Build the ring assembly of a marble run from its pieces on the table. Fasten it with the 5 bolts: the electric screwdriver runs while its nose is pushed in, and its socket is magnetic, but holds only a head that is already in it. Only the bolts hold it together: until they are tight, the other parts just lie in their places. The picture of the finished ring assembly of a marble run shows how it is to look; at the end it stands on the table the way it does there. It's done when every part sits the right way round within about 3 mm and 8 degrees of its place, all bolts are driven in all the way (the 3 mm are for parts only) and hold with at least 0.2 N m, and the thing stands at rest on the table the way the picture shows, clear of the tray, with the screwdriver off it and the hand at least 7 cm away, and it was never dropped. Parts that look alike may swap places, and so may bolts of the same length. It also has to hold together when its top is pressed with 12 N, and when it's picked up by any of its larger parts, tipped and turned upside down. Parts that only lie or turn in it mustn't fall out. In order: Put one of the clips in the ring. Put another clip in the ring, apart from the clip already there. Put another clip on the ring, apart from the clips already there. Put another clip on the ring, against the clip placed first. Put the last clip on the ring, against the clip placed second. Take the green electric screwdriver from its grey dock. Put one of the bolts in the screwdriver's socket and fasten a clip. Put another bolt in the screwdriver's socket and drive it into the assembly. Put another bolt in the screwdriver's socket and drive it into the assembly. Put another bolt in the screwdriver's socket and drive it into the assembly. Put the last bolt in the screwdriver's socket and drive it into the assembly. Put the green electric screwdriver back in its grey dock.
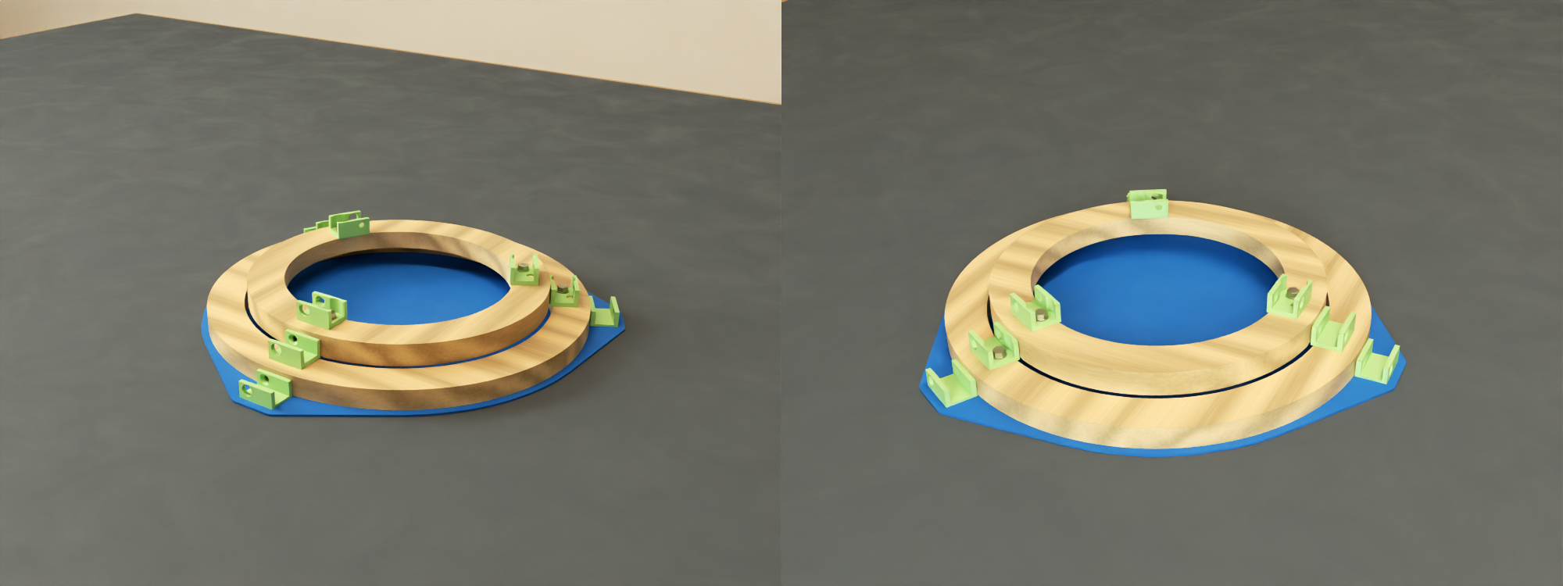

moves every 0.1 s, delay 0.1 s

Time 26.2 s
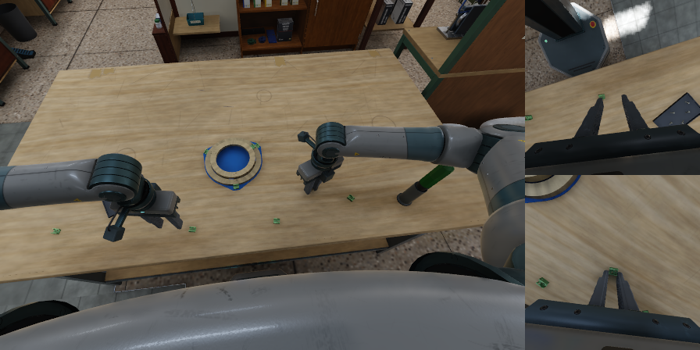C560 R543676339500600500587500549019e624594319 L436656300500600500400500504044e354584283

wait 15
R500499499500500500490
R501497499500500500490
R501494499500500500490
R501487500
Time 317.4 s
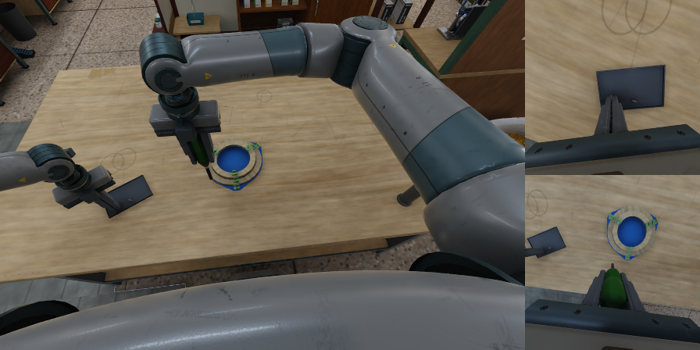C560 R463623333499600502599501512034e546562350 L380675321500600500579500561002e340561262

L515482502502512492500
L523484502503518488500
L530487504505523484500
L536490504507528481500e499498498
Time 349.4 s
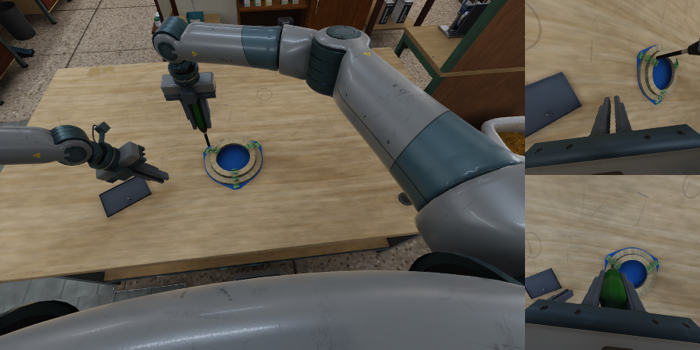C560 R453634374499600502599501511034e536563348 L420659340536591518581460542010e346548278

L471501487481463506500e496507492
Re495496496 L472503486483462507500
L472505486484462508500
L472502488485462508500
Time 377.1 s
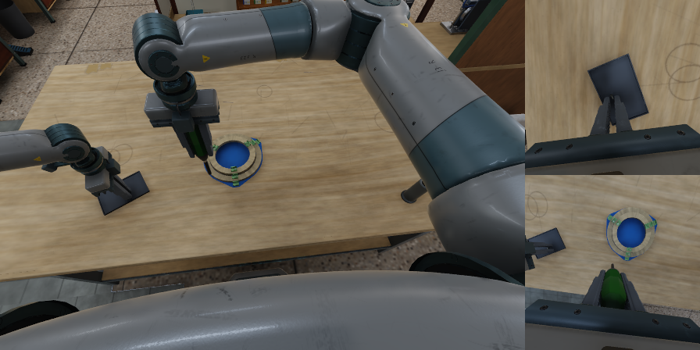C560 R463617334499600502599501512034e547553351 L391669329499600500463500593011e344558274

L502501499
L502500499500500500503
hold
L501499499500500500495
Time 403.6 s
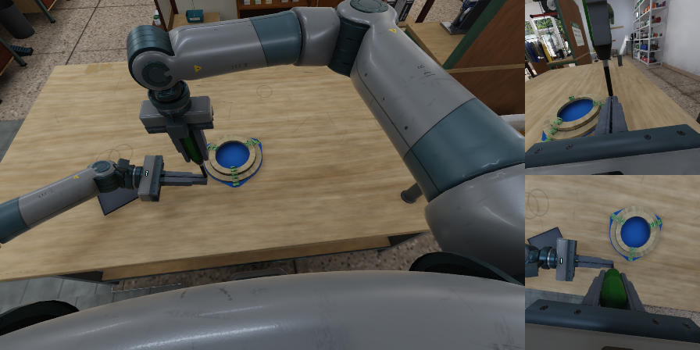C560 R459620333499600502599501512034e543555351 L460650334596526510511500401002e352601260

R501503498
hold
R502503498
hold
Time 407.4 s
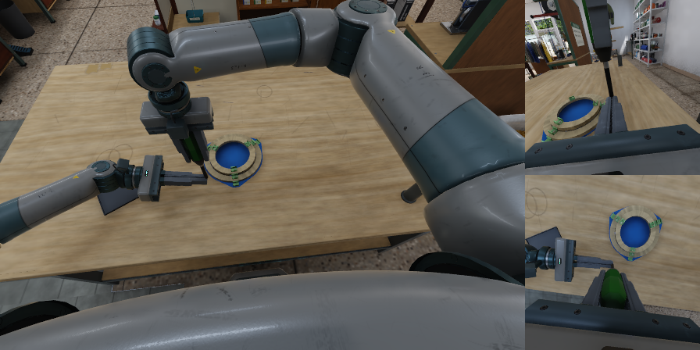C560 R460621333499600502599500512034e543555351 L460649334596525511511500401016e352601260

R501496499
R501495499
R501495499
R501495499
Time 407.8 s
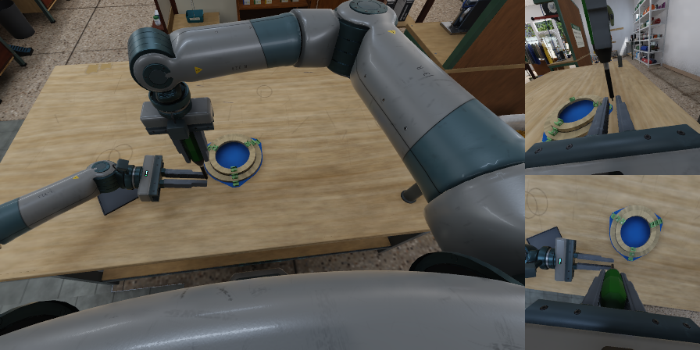C560 R460621333499600502599501512034e543555351 L460650334596524511511500401016e352601260

R501494499
R501492499
R501490499
R500488499
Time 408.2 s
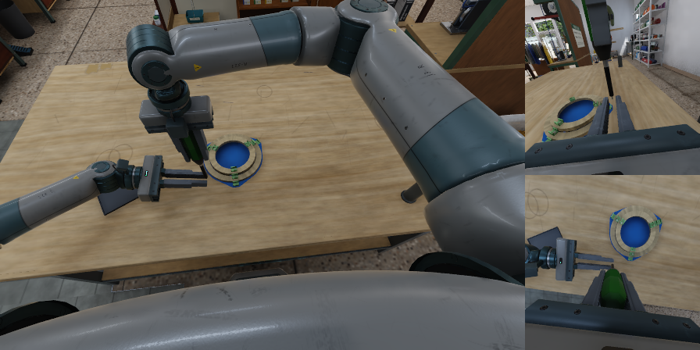C560 R460619333499600502599500512034e543554351 L460650334596524511511500401016e352601260

R500488499
R501489499
R501491499
R502493499
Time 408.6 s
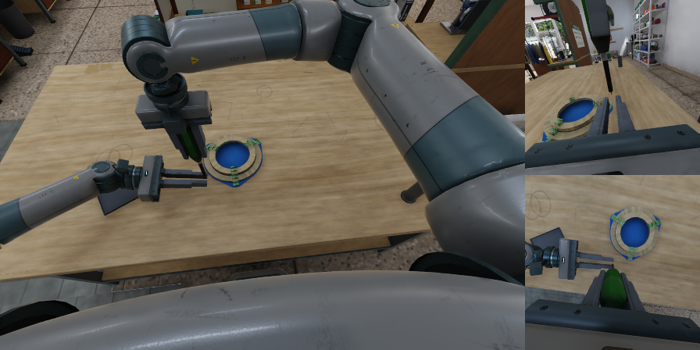C560 R459616333499600502599500512034e543552351 L460650334596524511511500401016e353601260

hold
hold
hold
hold
hold
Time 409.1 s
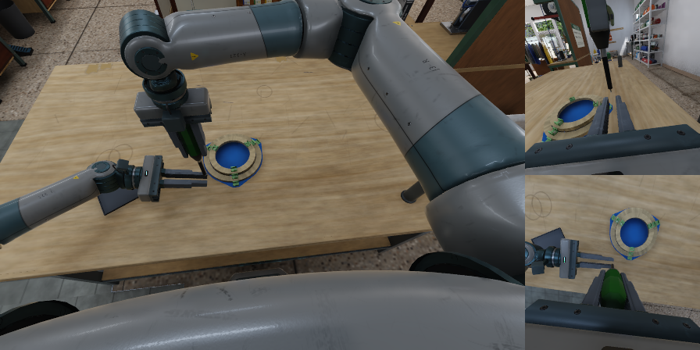C560 R460615333499600502599501512034e543552351 L460650334596524511511500401016e352601260

hold
hold
hold
hold
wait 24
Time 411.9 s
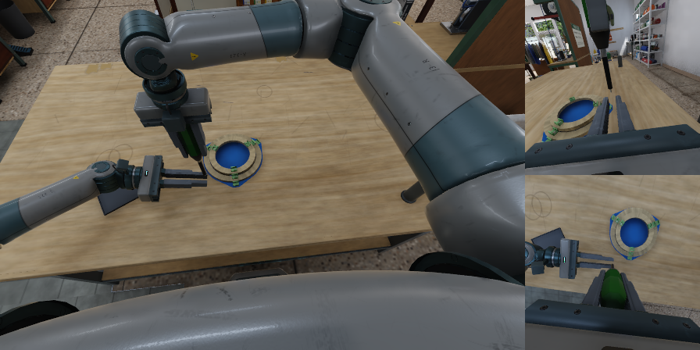C560 R460615333499600502599500512034e543552351 L460650334596524511511500401016e352601260

hold
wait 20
L501499500500500501484
R503497501 L502500502500500502500
R505496506 L504500505499500504500
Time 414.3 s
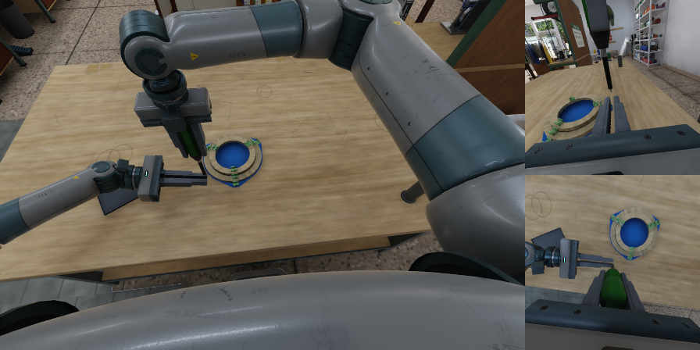C560 R460615333499600502599500512034e543552351 L460650334596525511511500401000e353601260

R510495514 L507502511499500507500
R515493522 L509504517498500512500e502485528
R522494531501500500500 L511507525498500516500
R528495540 L513508532498500520500
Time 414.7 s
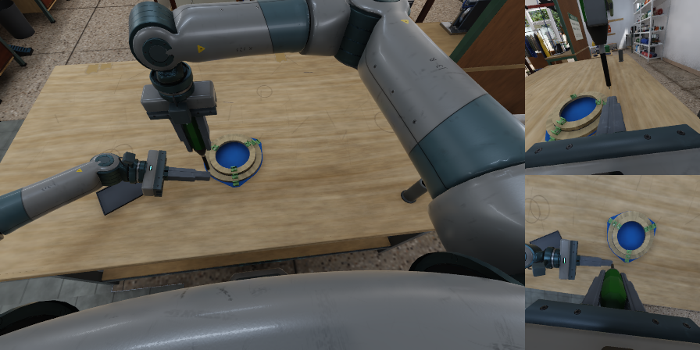C560 R464614340499600502599500512034e548551352 L462651339593536510511499401000e353597268

R530499544 L514510533498499520500
R529502547501500500500 L514512530498499519500
R529509546 L513514522499499514500
R529514546 L511514515499500510500
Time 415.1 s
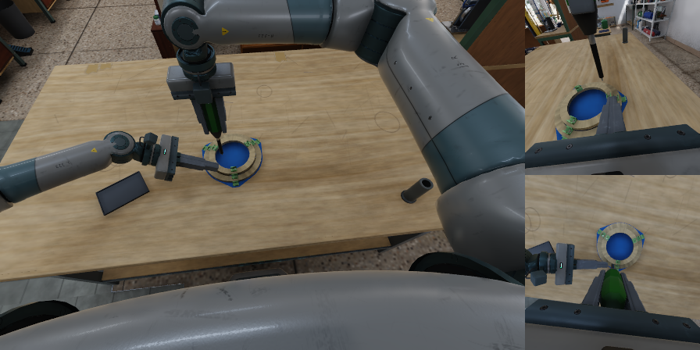C560 R472615355499600503599500512034e558551352 L466655349584554509511499401000e357590282

R529519545 L510513508
R528521544 L510511504500500503500
R525523542 L508508501
R521524538 L505506499
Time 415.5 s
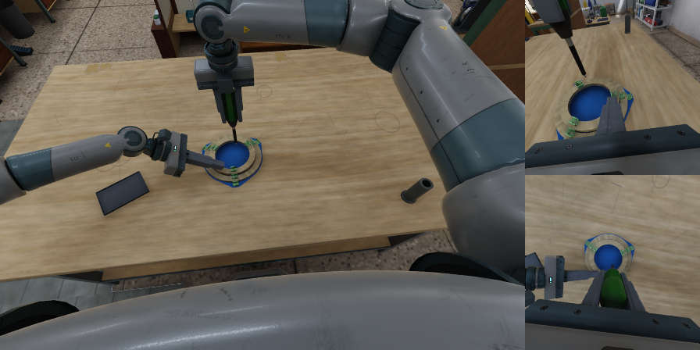C560 R481622370499600502599500512034e565555352 L469660351581558509511499401000e360590287

R517524530 L503503499e503501504
R514523520
R509518511
R506514505
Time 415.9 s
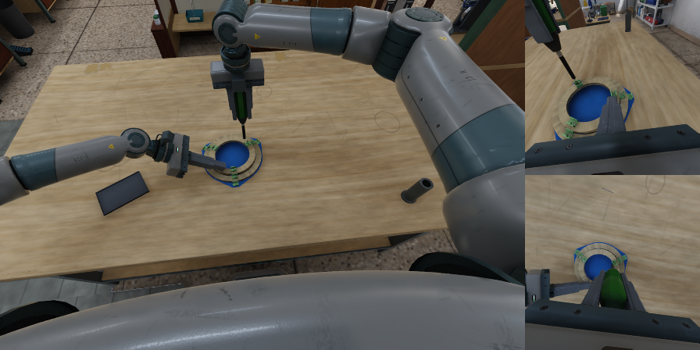C560 R486631378499600503599500512034e568560351 L469661352581558509512500401000e360590287

R503509501
R502505500
R501502499
hold
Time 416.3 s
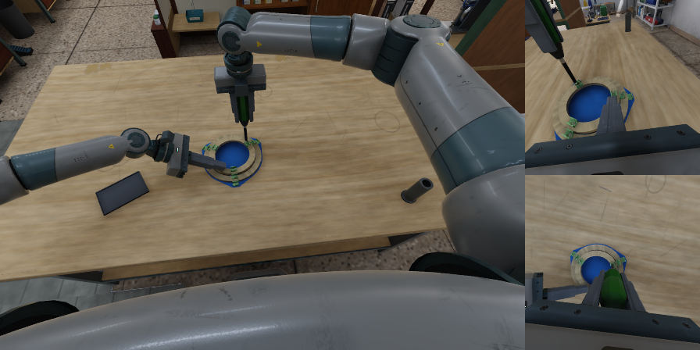C560 R487634379499600503599500512034e568561351 L469661351581558509512500401000e360590287

hold
hold
hold
hold
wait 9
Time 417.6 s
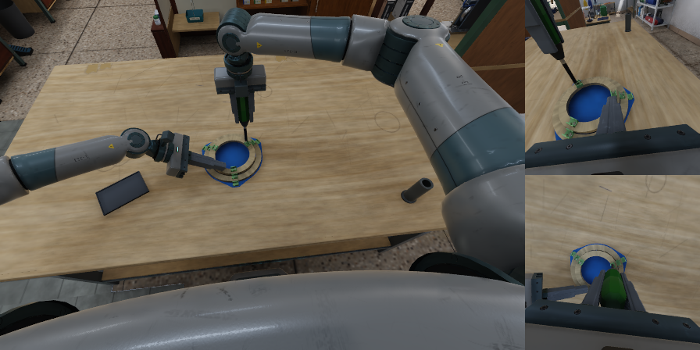C560 R486634379499600503599500512034e568562351 L469661352581558509512500401000e360590287

hold
hold
hold
hold
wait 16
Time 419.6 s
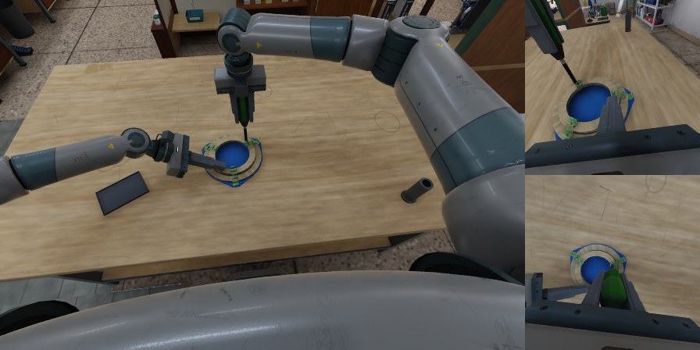C560 R486634379499600503599500512034e568561351 L469661352581558509512500401000e360590287

hold
hold
hold
hold
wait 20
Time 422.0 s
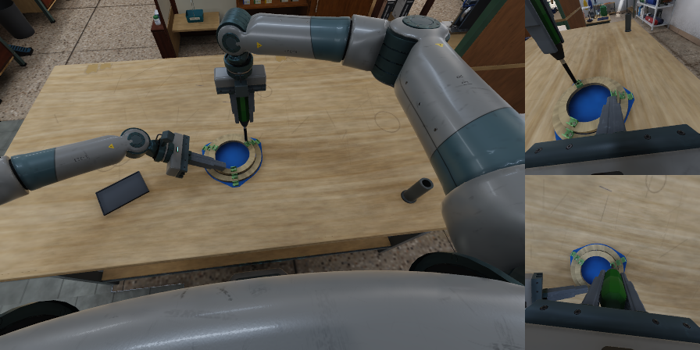C560 R486634379499600503599500512034e568561351 L469661352581558509512500401000e360590287

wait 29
R501499499 L501500499
R501500498 L501501499
R501501498 L502502499
R501501498 L502503499
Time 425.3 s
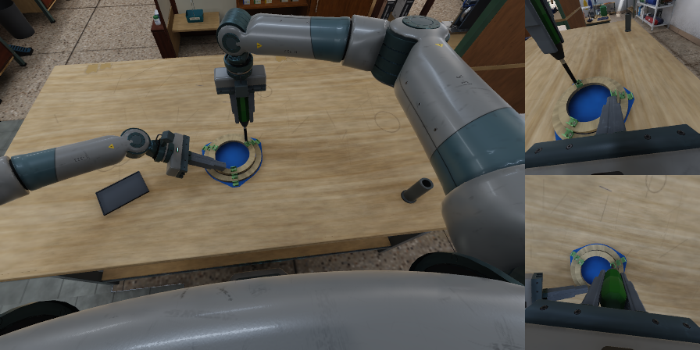C560 R486634379499600503599500512034e568562351 L469661352581558509512500401000e361591287

R501501499
R501501499 L501502499
R501501499 L501501499
R501501499 L501501499
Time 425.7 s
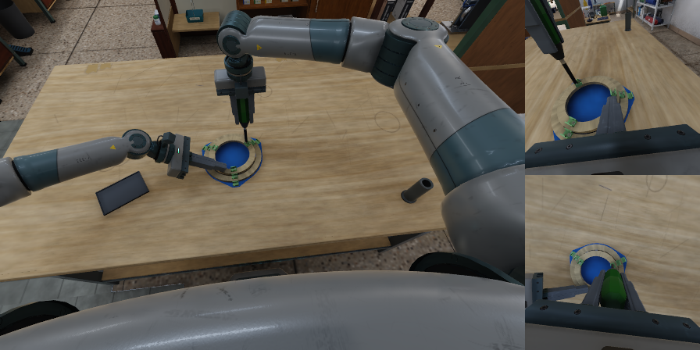C560 R486635379499600503599500512034e568562351 L470662351581558509512500401000e361591287

hold
R502500499
R501501498
R501502498
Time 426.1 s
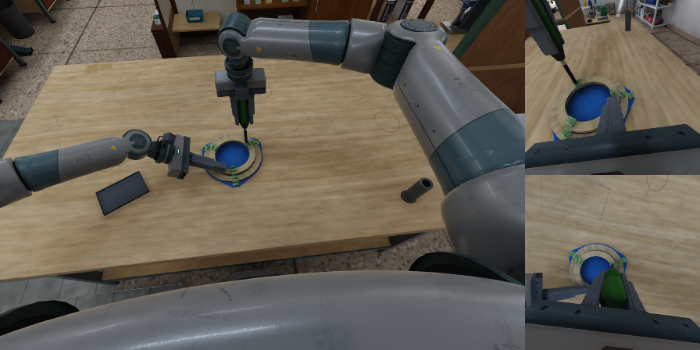C560 R487636379499600503599500512034e568563351 L470662352581558509512500401000e361591287

R501502498
R501502499
R501502499
R501503500
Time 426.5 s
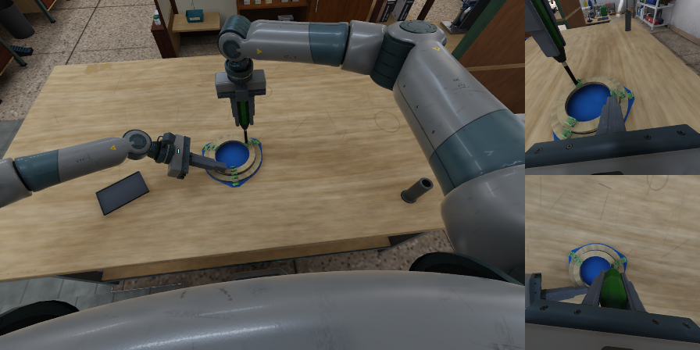C560 R486637379500600503599500512034e568563351 L470662352581558509512500401000e361592288

R501503500
R501503500
hold
hold
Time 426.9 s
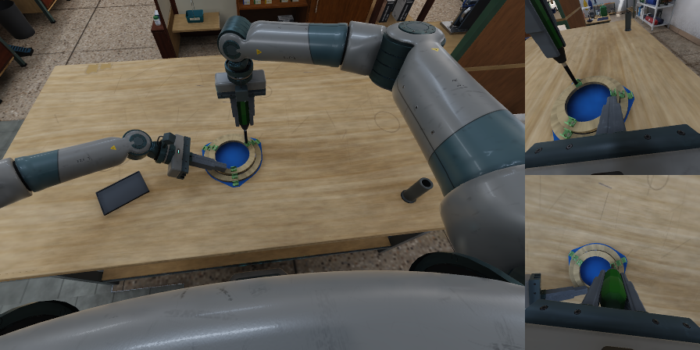C560 R486638379500600503599500512034e568564351 L470662352581558509512500401000e361592288

hold
hold
hold
R501502499
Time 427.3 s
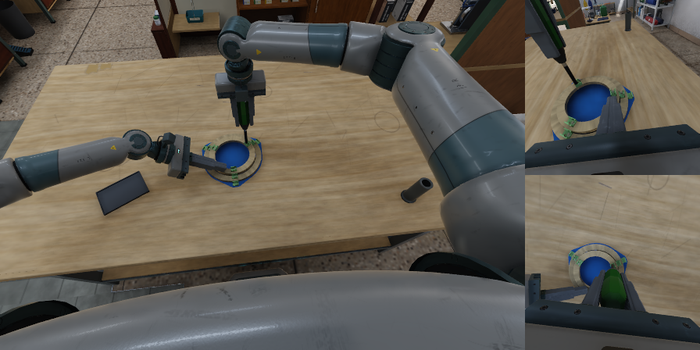C560 R486638379500600503599500512034e568564351 L470662352581558509512500401000e361592288

R501503499
L500501499
hold
hold
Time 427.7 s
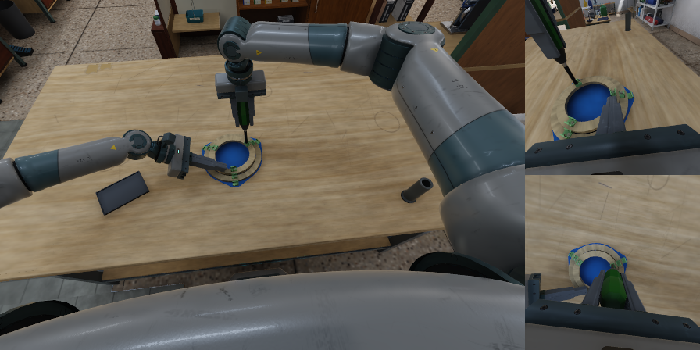C560 R486638379500600503599500512034e568564351 L470662352581558509512500401000e361592288

hold
hold
hold
hold
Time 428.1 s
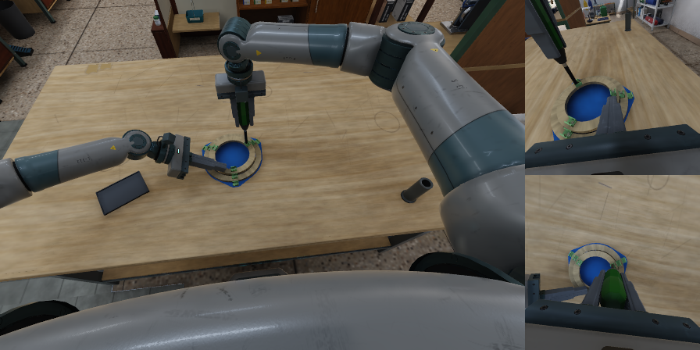C560 R486638379500600503599500512034e568564351 L470662352581558509512500401000e361592288

R501503500
hold
hold
R501502499
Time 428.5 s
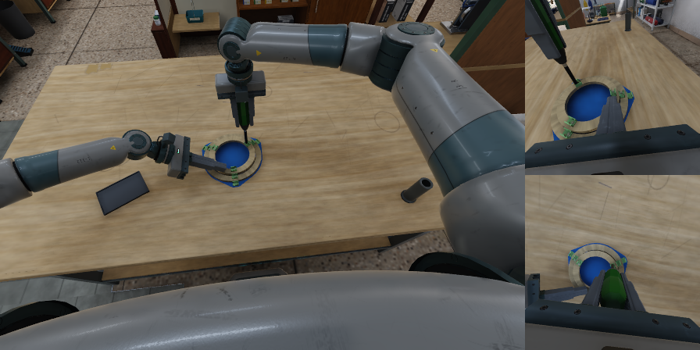C560 R486638379500600503599500512034e567564351 L470662352581558509512500401000e361592288

hold
hold
hold
R501502500
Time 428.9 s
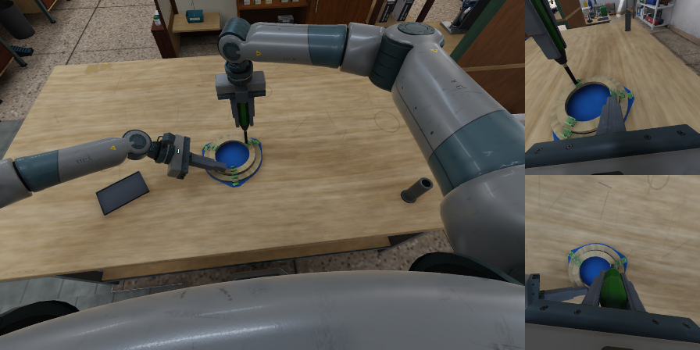C560 R486638379500600503599500512034e567564351 L470662352581558509512500401000e361592288

R501503500
hold
hold
hold
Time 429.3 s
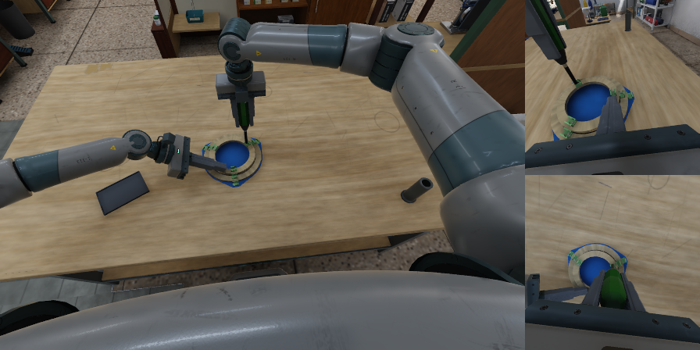C560 R486639379500600503599500512034e567564351 L470662352581558509512500401000e361592288

R502502499
hold
hold
hold
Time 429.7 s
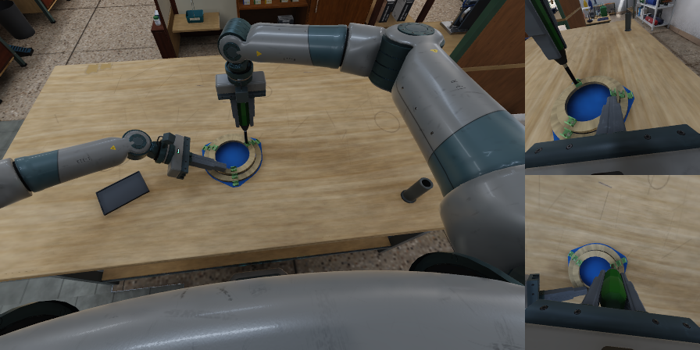C560 R486639379499600503599500512034e568564351 L470662352581558509512500401000e361592288

hold
hold
hold
hold
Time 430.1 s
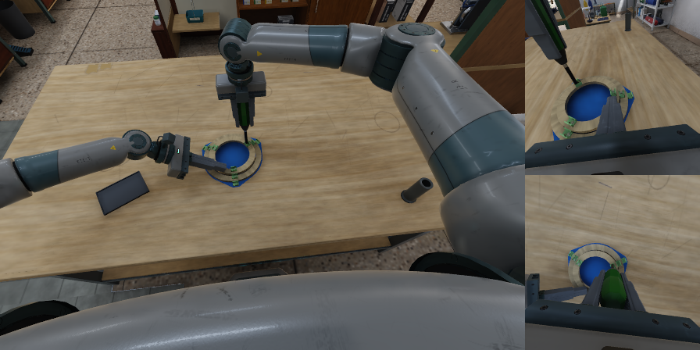C560 R486638379499600503599500512034e568564351 L470662352581558509512500401000e361592288

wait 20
R501501499 L501502499
R501500499
R501498499
R501494499
R502489499
R504483499
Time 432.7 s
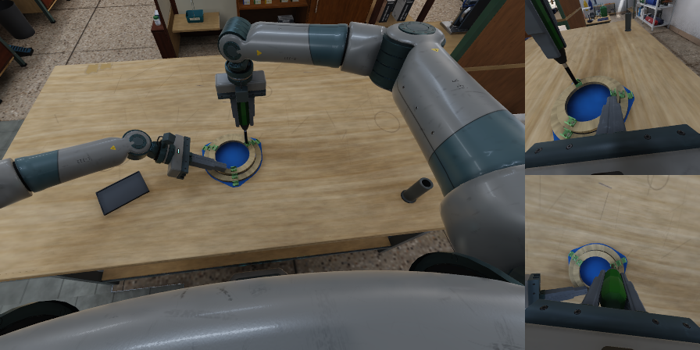C560 R487638379499600503599500512034e568564351 L470662352581558509512500401000e361592287

R507476498500501500500
R514474495500503500500
R523474491500506500500
R535477487500509500500
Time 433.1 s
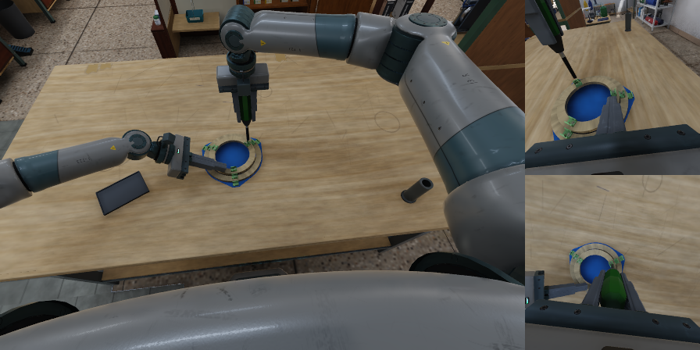C560 R490630378500600503600500509034e572559351 L470662352581558509512500401000e361592287

R547482482500511500500 L500501499
R556486478499513501500 L499498498
R562487475499515501500 L498494498
R566487473499516500500 L493488498
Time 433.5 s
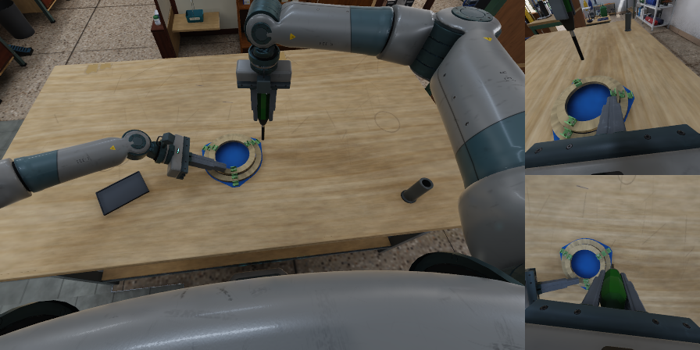C560 R509625370499600504600501493034e590557348 L469661351581558509512500401000e360591287

R567487472499516500500 L488482499500500500540
R568488472499516499500 L479477497500500501540
R569489473499516500500 L472473494500500502540
R569491474499516500500 L463471489500500504520
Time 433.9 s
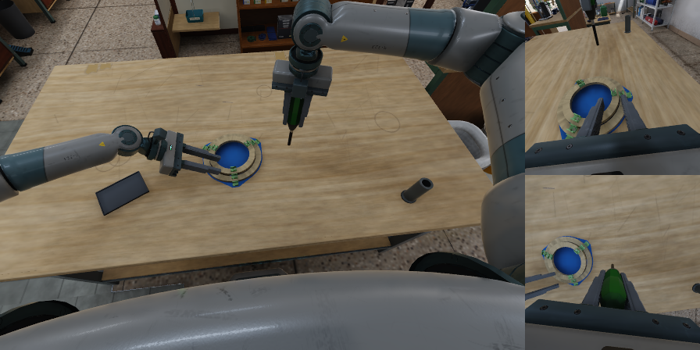C560 R531621362499600503597501474034e611556339 L462654350580559509512500401060e356586284

R569492474500516500500 L456471484500500505500
R568492474500516499500e557494458 L451472480499500508500
R567492474500517499500 L449472478499500510500
R565491476499517499500 L447473477498501511500
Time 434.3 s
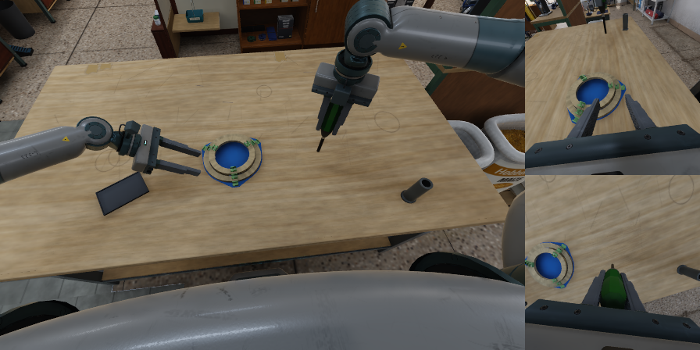C560 R554620354500600504590502457034e631555325 L445646344574566509512500401060e347576275

R565492477499516500500 L447475477498501512500
R565492477499516500500 L452477480498501511500
R566492477500516500500 L460479483499500509500
R566492475500516499500 L470484487499500507500
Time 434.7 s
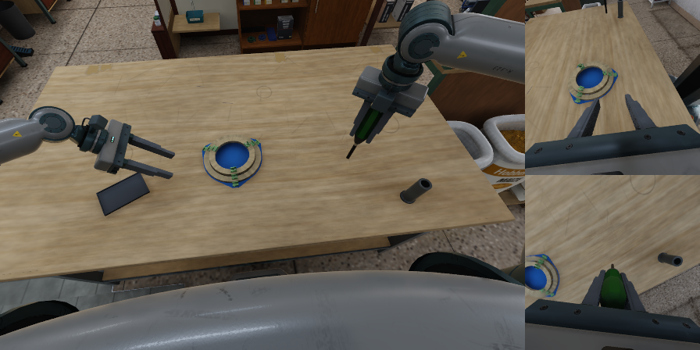C560 R575618347500600503581502441034e648554307 L430638338566575508512500401060e341567265

R565492473500516499500 L479488491
R562493472500515499500 L488493495499501503500
R559495473500515500500 L494496498
R555496475500514500500
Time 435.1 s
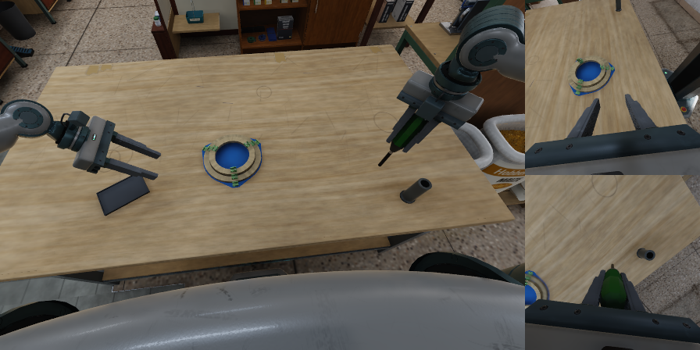C560 R593617340501600503571502429034e660552285 L426636337563577507512500401060e339564262

R552498478499513500500
R550500481499512499500
R548501484500512499500
R542501486500511499500e508500461
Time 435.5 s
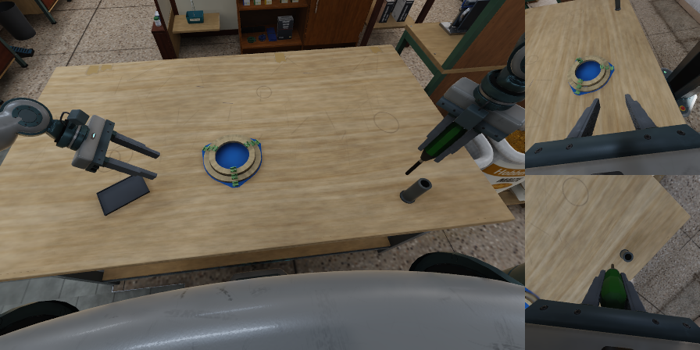C560 R611617334501600502559501420034e665550268 L425636337563577507511500401060e339564262

R536500487500509500500 Le500498502
R526500489500507500500e503502476
R518499492
R510499494
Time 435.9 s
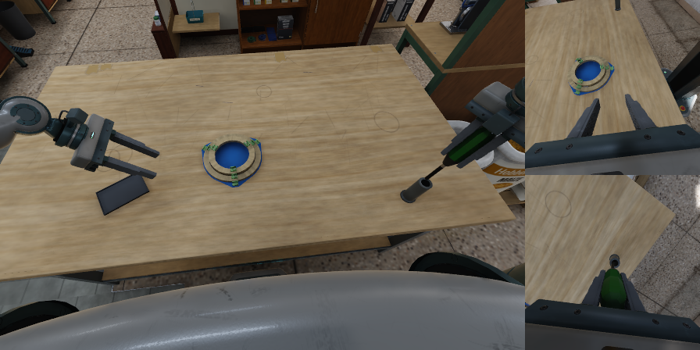C560 R621616330501600502552501415034e667548258 L425635337563577507511500401060e339563262

R505498497500501499500
hold
R500498499
hold
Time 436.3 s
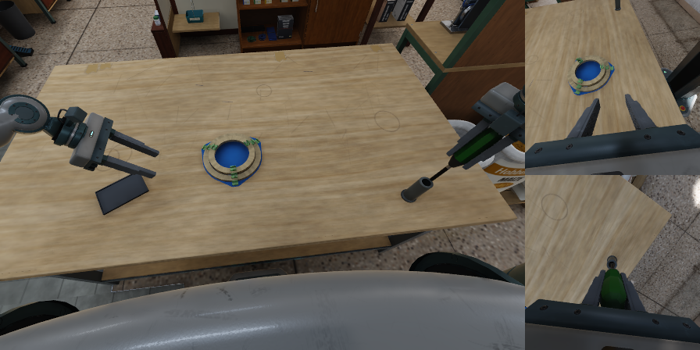C560 R622616330502600502551501414034e667548257 L425634337563577507511500401060e339563262

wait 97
R499499499
R498501499
R496508499
R495517499
R496528499
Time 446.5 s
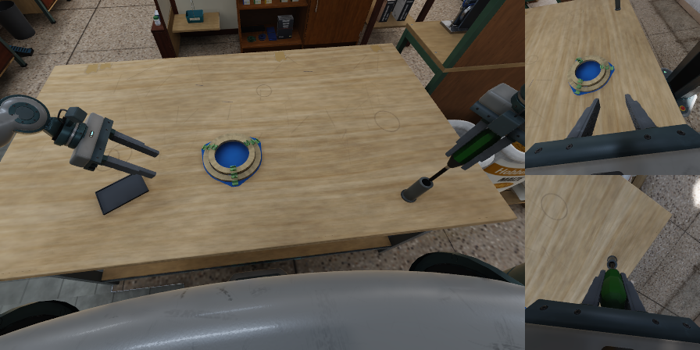C560 R621618330502600502551501414034e667548257 L425634337563577507511500401060e339563262

R497537499
R498541498
R498540498
R498532497
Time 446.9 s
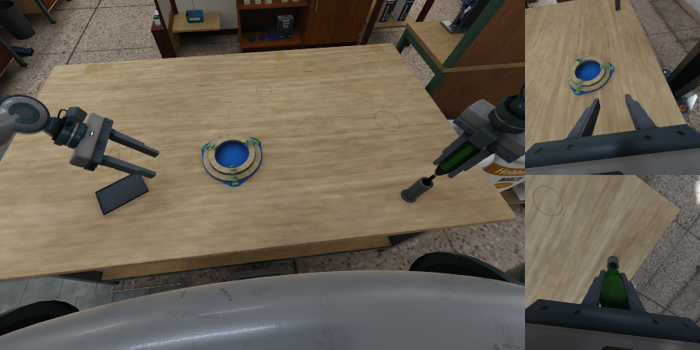C560 R621630330502600502551500414034e667549259 L425634337563577507511500401060e339563262

R499522497
R499512497
hold
hold
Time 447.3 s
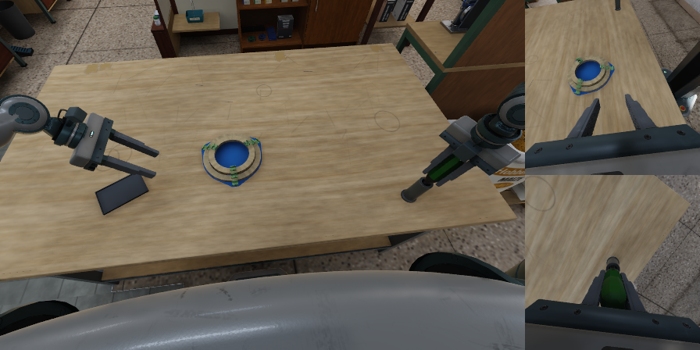C560 R620639329502600502551501414034e666550260 L425634337563577507511500401060e339563262

hold
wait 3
R500499499
R500500499
R501503499
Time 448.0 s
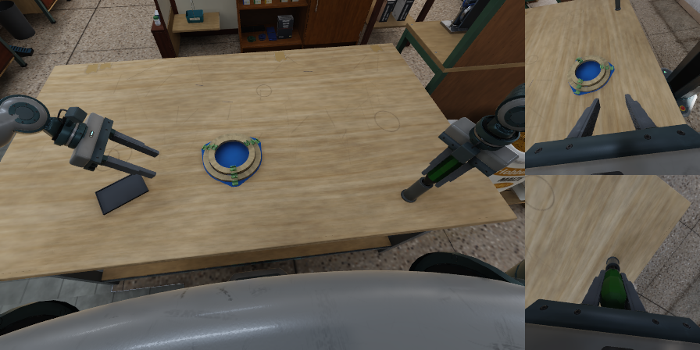C560 R620639329502600502551501414034e666550260 L425634337563577507511500401060e339563262

R501504500
R501505500
R501505500
R501505500
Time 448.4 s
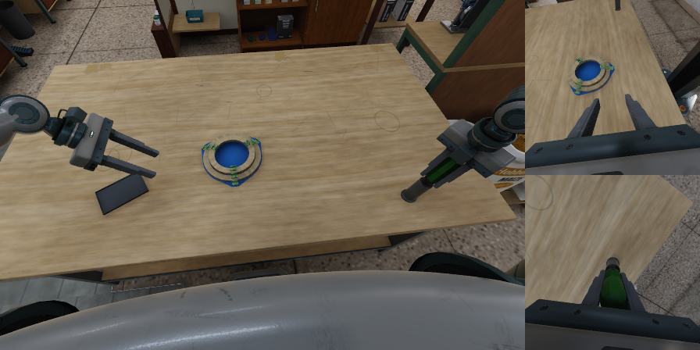C560 R621641329502600502551501414034e666550261 L425634337563577507511500401060e339563262

R501506500
R501505500
R500504499
R500498499
